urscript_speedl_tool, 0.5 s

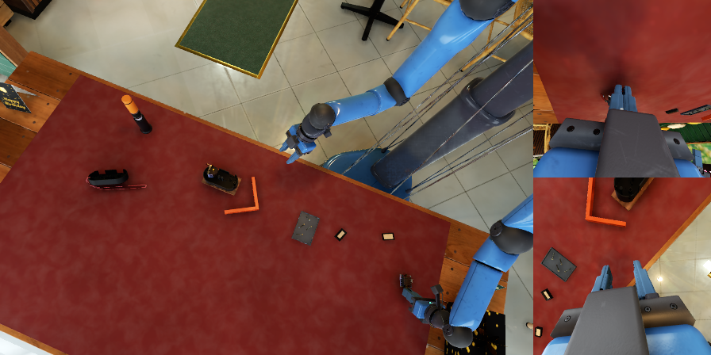R 144 977 402, -33 93 -17, -47 0 88, 40. L 594 1124 -66, -13 89 44, -98 -19 9, 4. Base. Camera 1154, 7 95 31, 100 -7 0

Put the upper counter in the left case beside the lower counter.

speedl(in_tool([0.000, 0.000, 0.000, 0.00, 0.00, 0.00]), a=5) # right
rq_move(145) # right
speedl(in_tool([-0.028, 0.013, -0.054, 0.00, 0.00, 0.00]), a=5) # left
rq_move(255) # left
set_base([0.000, 0.000, 0.000])
